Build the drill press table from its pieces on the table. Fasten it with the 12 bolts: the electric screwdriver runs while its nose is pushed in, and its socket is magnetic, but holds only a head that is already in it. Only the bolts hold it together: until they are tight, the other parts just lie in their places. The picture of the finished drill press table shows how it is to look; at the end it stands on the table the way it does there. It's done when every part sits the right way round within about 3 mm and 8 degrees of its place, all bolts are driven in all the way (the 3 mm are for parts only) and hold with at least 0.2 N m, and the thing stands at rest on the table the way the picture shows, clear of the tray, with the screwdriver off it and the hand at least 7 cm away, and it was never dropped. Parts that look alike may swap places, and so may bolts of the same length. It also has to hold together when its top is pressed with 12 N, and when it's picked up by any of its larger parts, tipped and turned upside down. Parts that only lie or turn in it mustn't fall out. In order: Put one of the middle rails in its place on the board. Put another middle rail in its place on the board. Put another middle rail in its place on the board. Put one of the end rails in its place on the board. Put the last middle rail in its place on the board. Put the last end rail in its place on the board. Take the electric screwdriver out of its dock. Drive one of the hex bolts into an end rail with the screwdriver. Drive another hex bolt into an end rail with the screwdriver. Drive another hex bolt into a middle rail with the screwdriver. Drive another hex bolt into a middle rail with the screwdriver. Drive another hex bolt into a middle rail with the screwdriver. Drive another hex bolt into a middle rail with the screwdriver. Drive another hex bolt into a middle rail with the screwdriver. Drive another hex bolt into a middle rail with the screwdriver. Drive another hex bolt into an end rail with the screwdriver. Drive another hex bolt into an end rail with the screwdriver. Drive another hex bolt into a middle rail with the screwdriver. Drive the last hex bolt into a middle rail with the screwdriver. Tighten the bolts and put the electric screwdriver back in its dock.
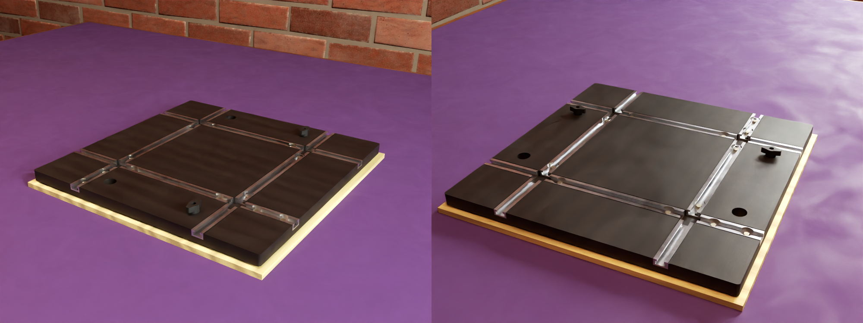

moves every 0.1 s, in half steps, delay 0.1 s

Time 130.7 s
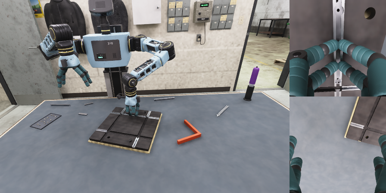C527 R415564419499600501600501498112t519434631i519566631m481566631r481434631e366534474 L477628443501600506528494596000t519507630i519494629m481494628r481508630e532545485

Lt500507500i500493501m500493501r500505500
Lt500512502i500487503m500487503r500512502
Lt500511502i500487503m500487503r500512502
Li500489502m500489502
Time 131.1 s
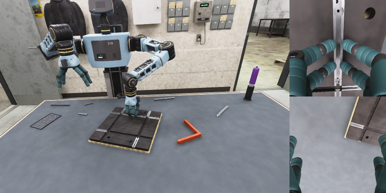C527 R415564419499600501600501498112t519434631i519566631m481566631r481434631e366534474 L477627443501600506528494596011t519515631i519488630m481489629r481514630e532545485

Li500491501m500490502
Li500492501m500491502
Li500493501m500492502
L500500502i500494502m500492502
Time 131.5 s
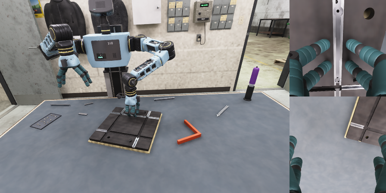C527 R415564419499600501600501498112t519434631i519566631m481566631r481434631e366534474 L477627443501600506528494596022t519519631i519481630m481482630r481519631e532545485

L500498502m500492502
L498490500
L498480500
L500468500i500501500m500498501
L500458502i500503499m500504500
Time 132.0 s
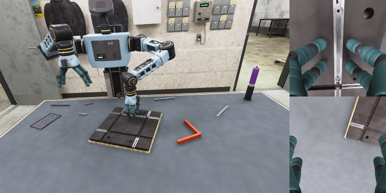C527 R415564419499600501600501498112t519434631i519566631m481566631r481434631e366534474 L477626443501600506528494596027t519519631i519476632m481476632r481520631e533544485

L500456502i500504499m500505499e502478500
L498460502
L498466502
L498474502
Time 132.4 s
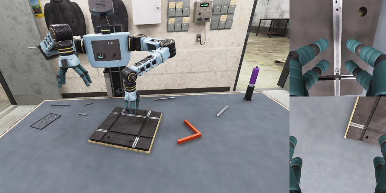C527 R415564419499600501600501498112t519434631i519566631m481566631r481434631e366533474 L477619443501600506528494596024t519519631i519479631m481479631r481520631e534541486

Lm500501500
hold
L500496502
hold
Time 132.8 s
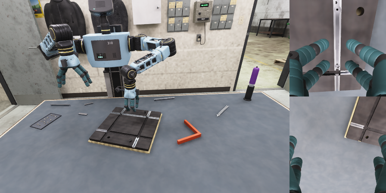C527 R415564419499600501600501498112t519434631i519566631m481566631r481434631e366533474 L477616443501600506528494596023t519519631i519480631m481480631r481520631e534540486

hold
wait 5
B500504498
B501513494
B502523489
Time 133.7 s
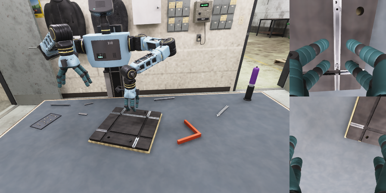C527 R415564419499600501600501498112t519434631i519566631m481566631r481434631e366533474 L477616443501600506528494596023t519519631i519480631m481480631r481520631e534540486

B503533485
B503542481
B504550477
B505555474
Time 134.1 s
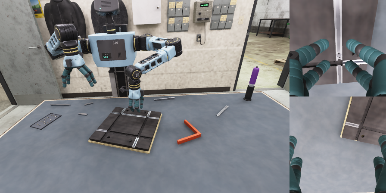C527 R423564419499600501600501493112t519434631i519566631m481566631r481434631e376533475 L485616440501600506532494594023t519519631i519480631m481480631r481520631e545540480

B506559472
B506561471
B506562471
B505561472
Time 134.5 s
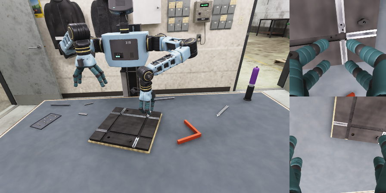C527 R436564417499600501599501485112t519434631i519566631m481566631r481434631e395533477 L501616432502600506540494591023t519519631i519480631m481480631r481520631e563540468

B505557473
B505551476
B504545479
B503537483
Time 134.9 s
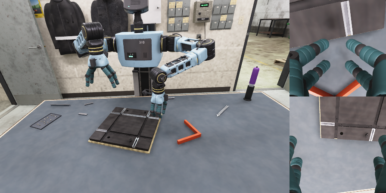C527 R451564414499600501597501477112t519434631i519566631m481566631r481434631e413533477 L516616424502600506547494588023t519519631i519480631m481480631r481520631e580540454

B502528487
B501517492
B500507496
hold
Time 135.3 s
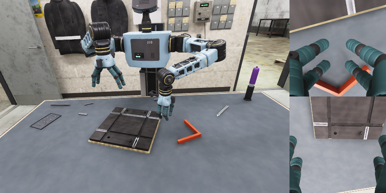C527 R457564411499600501596501473112t519434631i519566631m481566631r481434631e422533477 L523616419502600506551494586023t519519631i519480631m481480631r481520631e588540447

hold
hold
hold
hold
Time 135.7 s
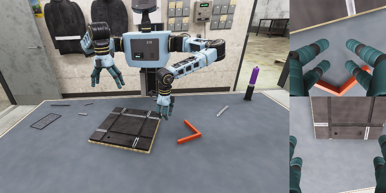C527 R456564412499600501596501473112t519434631i519566631m481566631r481434631e422533477 L522616419502600505551494586023t519519631i519480631m481480631r481520631e588540447

hold
hold
hold
hold
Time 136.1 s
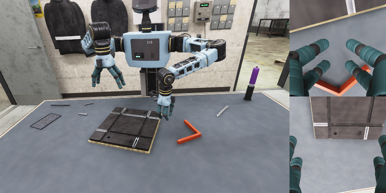C527 R457564412499600501596501473112t519434631i519566631m481566631r481434631e422533477 L522616419502600505551494586023t519519631i519480631m481480631r481520631e588540447

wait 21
L505498505500502500500
L514498509500508500500
L530498514500518502500
L551496521500528502500
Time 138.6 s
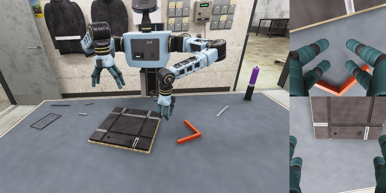C527 R457564412499600501596501473112t519434631i519566631m481566631r481434631e422533477 L523616420502600505552494585023t519519631i519480631m481480631r481520631e589540447

L572492527500540502500
L595490534500552502500
L610492539499562504500
L620494542499566504500
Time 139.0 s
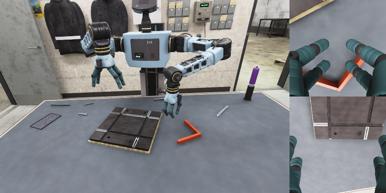C527 R457564412499600501596501473112t519434631i519566631m481566631r481434631e422533477 L534615423502600504569496573023t519519631i519480631m481480631r481520631e599539453

L624496542500568502500
L622500542500568502500
L622502544500570502500
L621504546500570502500
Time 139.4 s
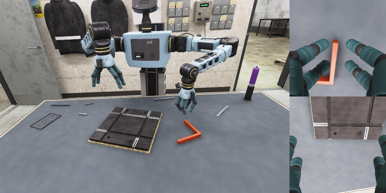C527 R457564412499600501596501473112t519434631i519566631m481566631r481434631e422533477 L554615430500600503591499542023t519519631i519480631m481480631r481520631e615540469

L623504546500570500500
L623506546500570500500
L625510547500570500500e530512621
L623514546500568500500
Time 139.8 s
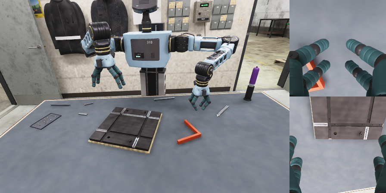C527 R457564412499600501596501473112t519434631i519566631m481566631r481434631e422533477 L575615437499600502600501503023t519519631i519480631m481480631r481520631e625541490

L623516546498568500500
L623518548498568500500
L621520548498568500500e497500591
L615522545498564500500
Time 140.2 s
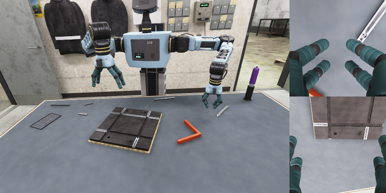C527 R457564412499600501596501473112t519434631i519566631m481566631r481434631e423534477 L595618444499600501593502464023t519519631i519480631m481480631r481520631e628542509

L602526538498556498500
L583532532498546498500
L560536525500534498500
L538538516500522498500e499504506
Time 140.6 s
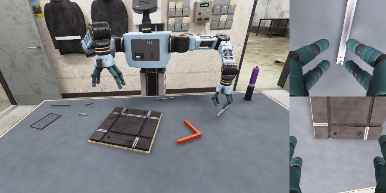C527 R457564412499600501596501473112t519434631i519566631m481566631r481434631e423534477 L613623450499600501576502435023t519519631i519480631m481480631r481520631e627542521

L520532510
L509524506
L502516502498502500500
L500508502
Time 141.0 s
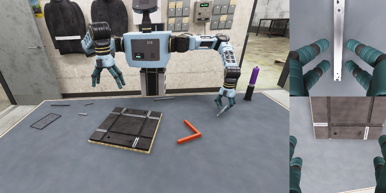C527 R457564412499600501596501473112t519434631i519566631m481566631r481434631e422533477 L618629452499600501570502428023t519519631i519480631m481480631r481520631e627542521

hold
hold
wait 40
L498500502
L496502499
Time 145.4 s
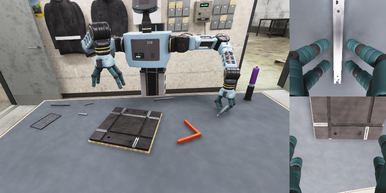C527 R457564412499600501596501473112t519434631i519566631m481566631r481434631e422534477 L618630452499600500569501428023t519519631i519480631m481480631r481520631e627542521

L496506499
L496506499
L498506502
L498506502
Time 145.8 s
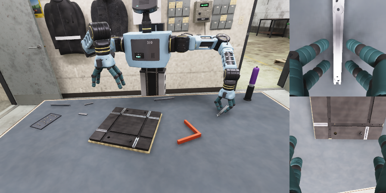C527 R457564412499600501596501473112t519434631i519566631m481566631r481434631e422534477 L618631451499600500569501428023t519519631i519480631m481480631r481520631e627542520

L497506504
L498508502
L498508502
L500508502
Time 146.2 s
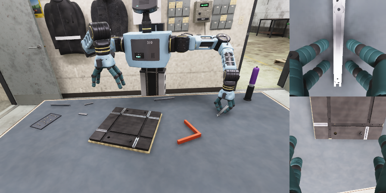C527 R457564412499600501596501473112t519434631i519566631m481566631r481434631e422534477 L618632451499600500569501428023t519519631i519480631m481480631r481520631e628542519

L500506502
L500498502
hold
L500498502
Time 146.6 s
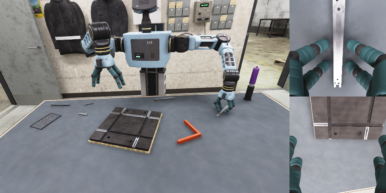C527 R457564412499600501596501473112t519434631i519566631m481566631r481434631e423533477 L618633451499600500569501428023t519519631i519480631m481480631r481520631e628542519

Lt500501500
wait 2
Lt500495500i500505500m500505500r500495500
Lt500495500
Lt500495500i500505500m500505500r500495500
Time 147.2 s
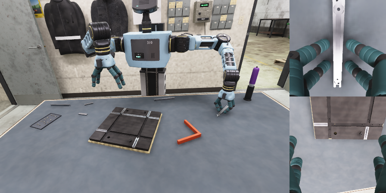C527 R457564412499600501596501473112t519434631i519566631m481566631r481434631e422533477 L618633451499600500569501428019t519517631i519482631m481482631r481518631e628542519

Lt500496499i500506498m500507498r500494498
Lt500492497i500513495m500513495r500487495
Lt500500501i500500501m500499500r500500501
Lt500498500i500502500m500503499r500498500
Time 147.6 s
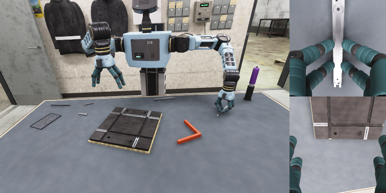C527 R457564412499600501596501473112t519434631i519566631m481566631r481434631e422533477 L618632451499600500569501428007t519512630i519489630m481488630r481512630e628542519

Lt500496498i500505498m500506498r500495498
Lt500494498i500507498m500508498r500492498
Lr500493498
Lt500497499
Lt500497499i500505498m500505498r500495498
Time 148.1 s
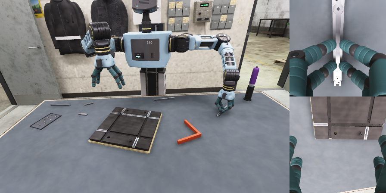C527 R457564412499600501596501473112t519434631i519566631m481566631r481434631e423533477 L618632451499600500569501428001t519509629i519491629m481493629r481508629e628542519

Lt500497499i500505498m500506498r500494498
Lt500496499i500506497m500507497r500493497
Lt500496499i500507497m500508497r500492497
Lt500495498i500509496m500509496r500491496
Li500510495m500511495r500490495
Lt500494497i500511494m500512494r500488494
Lt500493497i500512494m500513494r500487494
Lt500492496i500513493m500514493r500486493
Lt500491496i500515493m500515492r500485492
Li500516491m500517491r500484491
Lt500490495r500483491
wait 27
L500500502
L500494502
L498484502
L496472501
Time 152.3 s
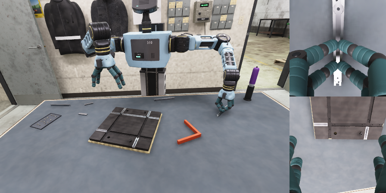C527 R457564412499600501596501473112t519434631i519566631m481566631r481434631e423534477 L618632451499600500569501428000t519507629i519493629m481493629r481507629e628542519

L486462499
L472456496502498500500
L450456487502494500500
L428458481502492502500e503506476
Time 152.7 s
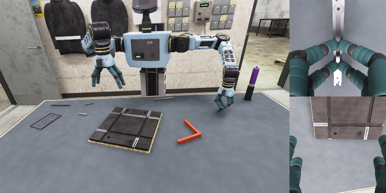C527 R457564412499600501596501473112t519434631i519566631m481566631r481434631e422533477 L615626451499600501570501428000t519507629i519493629m481493629r481507629e627541521

L407464476502488502500
L391468473501486504500
L382474469501486504500
L376478466501486504500
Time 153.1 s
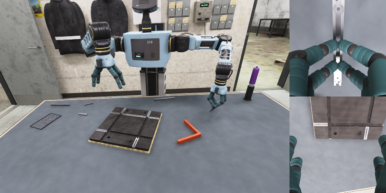C527 R457564412499600501596501473112t519434631i519566631m481566631r481434631e422533477 L600620447498600502574503433000t519507629i519493629m481493629r481507629e628542515

L374480465501486504500
L374482467501484504500
L374484469501484504500
L374486469501484506500
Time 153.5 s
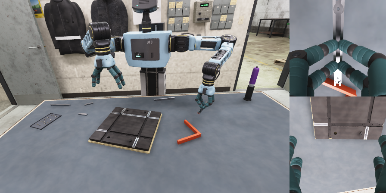C527 R457564412499600501596501473112t519434631i519566631m481566631r481434631e422533477 L579617441496600502580504440000t519507629i519493629m481493629r481507629e628542499

L372486467501486506500
L370488465501486506500
L369492464501486504500
L370496467501484504500
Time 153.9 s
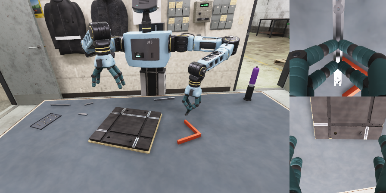C527 R457564412499600501596501473112t519434631i519566631m481566631r481434631e422533477 L558615435494600503585507447000t519507629i519493629m481494629r481507629e622541480

L372498469501484504500e420494393
L374500469501484506500
L374502467501484506500
L372506467501484506500e401500418
